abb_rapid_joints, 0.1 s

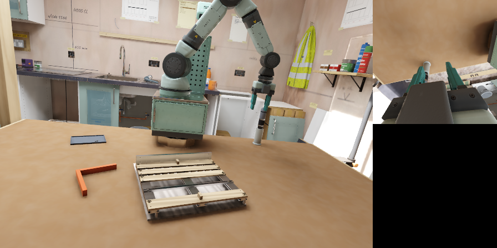R joints -72 27 12 118 -3 36 89, 46 384 987, -6 0 -100, -7 -100 0, 54. Camera 1062 -43 1160, -96 8 -27, 5 99 11
MoveAbsJ [-72.1,27.0,11.9,117.6,-3.2,36.2,89.3], vmax, fine, tool0;
g_MoveTo 54.4;

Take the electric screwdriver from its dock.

MoveAbsJ [-73.0,29.9,19.6,111.6,-11.1,40.4,98.1], vmax, fine, tool0;
